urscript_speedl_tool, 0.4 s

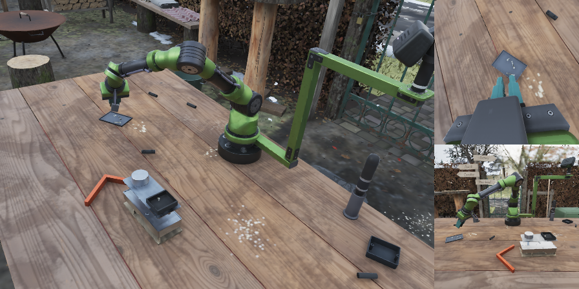R -351 634 1173, -23 80 55, 92 0 39, 13. Camera 756, 4 56 82, 100 -7 0

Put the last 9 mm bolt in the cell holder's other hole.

speedl(in_tool([0.057, 0.001, 0.099, -0.45, 0.17, 0.57]), a=5)
rq_move(219)
